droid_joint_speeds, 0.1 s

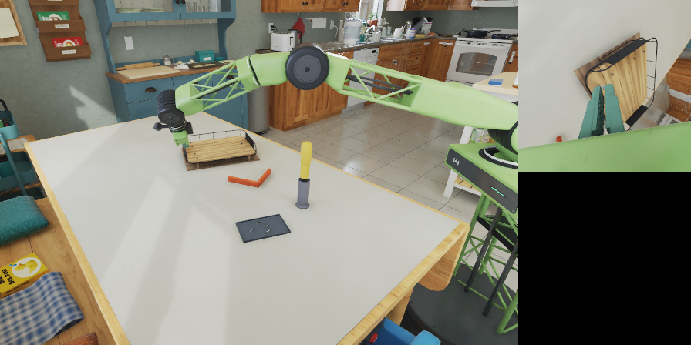R joints 8 72 42 -37 68 -3, 1151 -296 109, -3 -58 -82, 18 -81 56, 6. Torso joints 651. Base. Camera 902 886 600, -3 -88 -47, -100 4 -1

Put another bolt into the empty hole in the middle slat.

[0.12, -0.06, 0.10, 0.28, -0.24, 0.46, 1.00, 0.000, 0.000, 0.000, 0.00]
